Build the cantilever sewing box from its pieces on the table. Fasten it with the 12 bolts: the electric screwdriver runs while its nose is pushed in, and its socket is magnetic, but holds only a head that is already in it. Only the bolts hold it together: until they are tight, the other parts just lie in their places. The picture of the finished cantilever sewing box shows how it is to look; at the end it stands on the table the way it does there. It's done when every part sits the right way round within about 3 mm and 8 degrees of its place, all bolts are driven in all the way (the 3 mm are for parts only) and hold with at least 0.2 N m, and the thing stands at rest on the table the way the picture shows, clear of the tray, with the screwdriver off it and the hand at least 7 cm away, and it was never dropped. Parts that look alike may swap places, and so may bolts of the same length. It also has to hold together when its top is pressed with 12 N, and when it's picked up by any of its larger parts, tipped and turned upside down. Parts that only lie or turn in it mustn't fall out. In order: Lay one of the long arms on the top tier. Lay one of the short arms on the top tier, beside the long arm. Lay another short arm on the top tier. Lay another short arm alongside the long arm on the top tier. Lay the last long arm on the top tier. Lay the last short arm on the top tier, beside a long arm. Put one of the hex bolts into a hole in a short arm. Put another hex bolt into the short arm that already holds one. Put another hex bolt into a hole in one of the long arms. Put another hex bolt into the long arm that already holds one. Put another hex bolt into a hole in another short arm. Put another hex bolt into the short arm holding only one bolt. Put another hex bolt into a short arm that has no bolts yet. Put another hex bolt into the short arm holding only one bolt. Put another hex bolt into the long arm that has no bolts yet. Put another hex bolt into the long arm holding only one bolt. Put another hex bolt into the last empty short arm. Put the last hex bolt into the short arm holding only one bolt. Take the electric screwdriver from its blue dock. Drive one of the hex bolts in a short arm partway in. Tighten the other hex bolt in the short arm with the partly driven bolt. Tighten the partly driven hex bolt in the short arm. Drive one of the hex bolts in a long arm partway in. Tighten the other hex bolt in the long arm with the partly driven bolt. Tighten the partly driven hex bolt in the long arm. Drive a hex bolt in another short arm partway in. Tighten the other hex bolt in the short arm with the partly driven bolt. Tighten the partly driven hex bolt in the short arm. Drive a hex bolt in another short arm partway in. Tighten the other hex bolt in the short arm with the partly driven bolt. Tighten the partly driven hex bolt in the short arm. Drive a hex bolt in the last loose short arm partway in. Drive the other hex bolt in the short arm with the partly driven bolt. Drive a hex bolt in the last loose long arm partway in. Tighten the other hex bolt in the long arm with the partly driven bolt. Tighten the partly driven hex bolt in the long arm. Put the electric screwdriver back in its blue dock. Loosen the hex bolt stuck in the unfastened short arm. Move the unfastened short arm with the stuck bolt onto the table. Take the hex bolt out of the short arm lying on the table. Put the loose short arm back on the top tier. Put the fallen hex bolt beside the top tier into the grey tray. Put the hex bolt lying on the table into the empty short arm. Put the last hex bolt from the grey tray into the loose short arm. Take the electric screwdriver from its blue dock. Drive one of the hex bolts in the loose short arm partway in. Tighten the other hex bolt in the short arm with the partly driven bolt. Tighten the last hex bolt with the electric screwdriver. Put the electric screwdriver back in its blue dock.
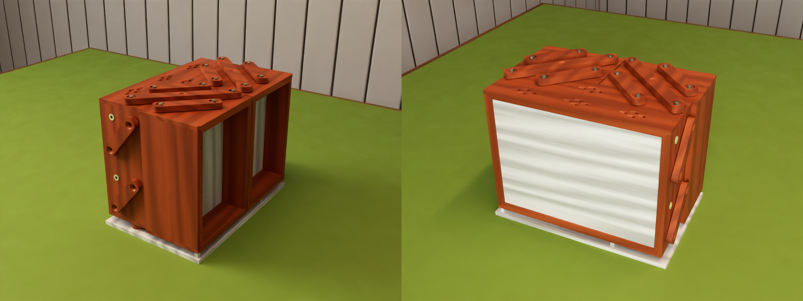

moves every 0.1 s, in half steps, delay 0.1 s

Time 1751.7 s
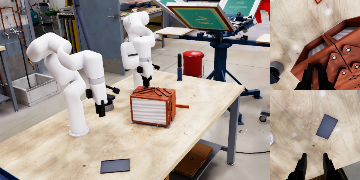C523 R446658557500600499544499410034e369591631 L505672676499600501555501417013e487588779

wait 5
L500500500500500500487
hold
hold
hold
hold
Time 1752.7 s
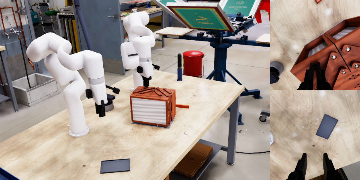C523 R446658557500600499544499410034e369591631 L505672676499600501555501417006e487588779

hold
hold
hold
hold
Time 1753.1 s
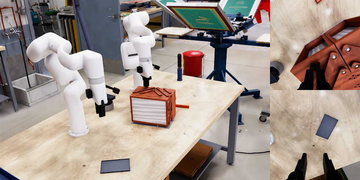C523 R446658557500600499544499410034e369591631 L505672676499600501555501417005e487588779

hold
hold
hold
hold
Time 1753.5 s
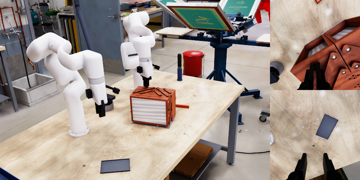C523 R446658557500600499544499410034e369591631 L505672676499600501555501417005e487588779

hold
hold
hold
hold
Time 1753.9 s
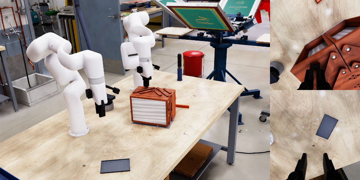C523 R446658557500600499544499410034e369591631 L505672676499600501555501417005e487588779

hold
hold
hold
hold
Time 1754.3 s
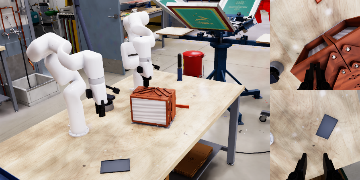C523 R446658557500600499544499410034e369591631 L505672676499600501555501417005e487588779

hold
hold
hold
hold
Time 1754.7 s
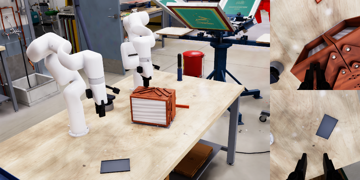C523 R446658557500600499544499410034e369591631 L505672676499600501555501417005e487588779

hold
L500500500500498500500
L500500500500490500500
L500500500500482500500
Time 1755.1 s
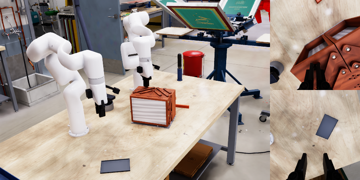C523 R446658557500600499544499410034e369591631 L505672676499600501556501417005e487588779

L500500500500478500500
L500500500500476500500
L500500500500476500500
L500500500500478500500
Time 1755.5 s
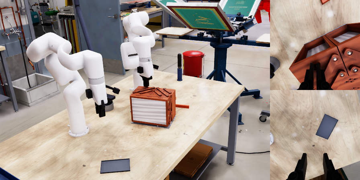C523 R446658557500600499544499410034e369591631 L505672676499600501567501426005e486588779

L500500500500478500500
L500500500500478500500
L500500500500478500500
L500500500500476500500
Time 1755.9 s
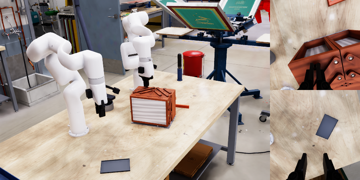C523 R446658557500600499544499410034e369591631 L505672676499600501578501437005e485588779

L500500500500476500500
L500500500500478500500
L500500500500478500500
L500500500500478500500
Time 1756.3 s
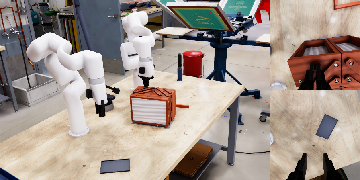C523 R446658557500600499544499410034e369591631 L505672676499600501587502451005e485588778

L500500500500478500500
L500500500500478498500
L500500500500476498500
L500500500500476500500
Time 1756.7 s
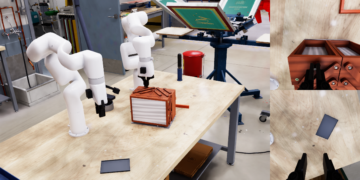C523 R446658557500600499544499410034e369591631 L505672676499600501594501465005e484588778

L500500500500476500500
L500500500500476500500
L500500500500506500500
hold
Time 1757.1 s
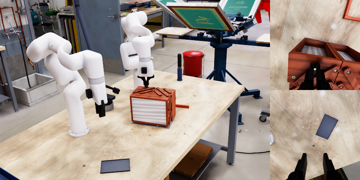C523 R446658557500600499544499410034e369591631 L505672676499600501598501482005e483588778

hold
hold
hold
L500500500500498500514
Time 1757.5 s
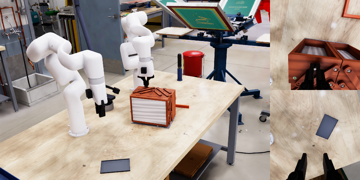C523 R446658557500600499544499410034e369591631 L505672676499600501597501474005e483588778

L500500500500498500507
hold
hold
hold
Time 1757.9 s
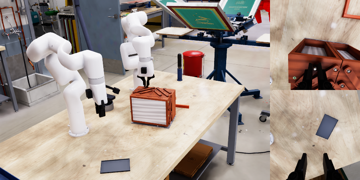C523 R446658557500600499544499410034e369591631 L505672676499600501597501475014e483588778

hold
hold
hold
hold
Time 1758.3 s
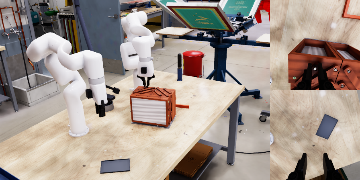C523 R446658557500600499544499410034e369591631 L505672676499600501597501475013e483588778

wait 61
L500498500
L500494500
L500490500498502500500
L500492500
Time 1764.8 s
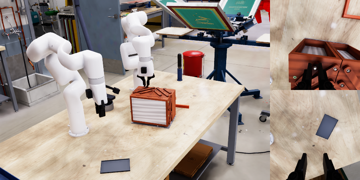C523 R446658557500600499544499410034e369591631 L505672676499600501597501475013e483588778

L500498500500500500487
hold
L500500500
hold
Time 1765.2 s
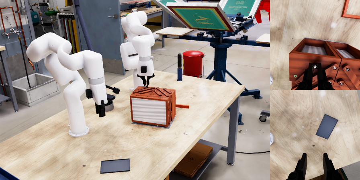C523 R446658557500600499544499410034e369591631 L505671676499600500597501475006e483588779

hold
hold
hold
hold
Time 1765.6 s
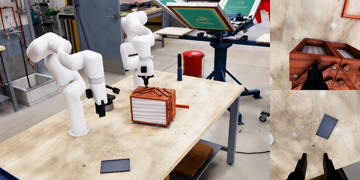C523 R446658557500600499544499410034e369591631 L505671676499600500597501475000e483588779

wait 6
L500504500
L500506500
hold
L498502500
hold
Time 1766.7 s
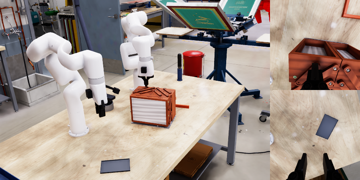C523 R446658557500600499544499410034e369591631 L505672676499600500597501475000e483588779

L500504500
L500500500
hold
hold
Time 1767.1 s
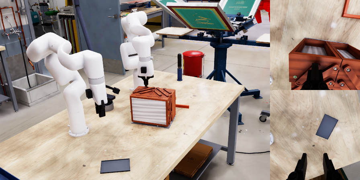C523 R446658557500600499544499410034e369591631 L505672676499600500597501475000e483588779

hold
hold
hold
hold
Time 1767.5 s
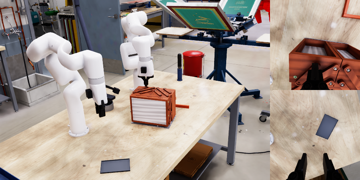C523 R446658557500600499544499410034e369591631 L505672676499600500597501475000e483588779

L500496500
L500492500
hold
hold
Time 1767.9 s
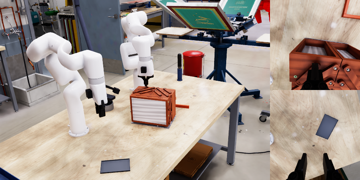C523 R446658557500600499544499410034e369591631 L505671676499600500597501475000e483588779

hold
hold
hold
hold
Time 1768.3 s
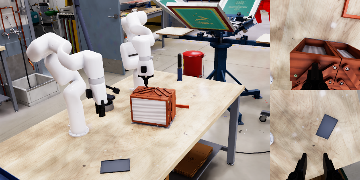C523 R446658557500600499544499410034e369591631 L505671676499600500597501475000e483588779

hold
hold
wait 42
L504500500
L512500495
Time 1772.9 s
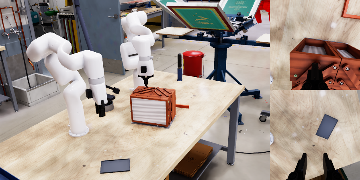C523 R446658557500600499544499410034e369591631 L505671676499600500597501475000e483588779

L521500492
L523500490
L523500490
L523500490
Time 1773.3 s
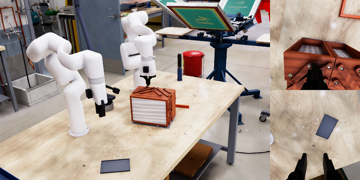C523 R446658557500600499544499410034e369591631 L509671675499600500597501475000e484588777

L525500492
L525500492
L523500490
L517506492
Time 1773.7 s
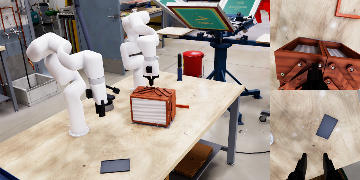C523 R446658557500600499544499410034e369591631 L514671673499600500597501475000e485587774

L512512497
hold
hold
hold
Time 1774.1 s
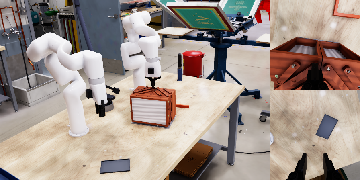C523 R446658557500600499544499410034e369591631 L516672672499600500597501475000e486587772

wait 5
L500502498
L500504498
L500506500
L500506500
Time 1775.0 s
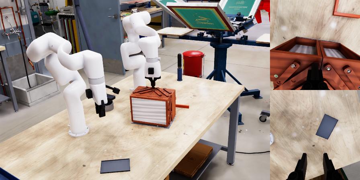C523 R446658557500600499544499410034e369591631 L516673672499600500597501475000e486587772

hold
L500500500
hold
hold
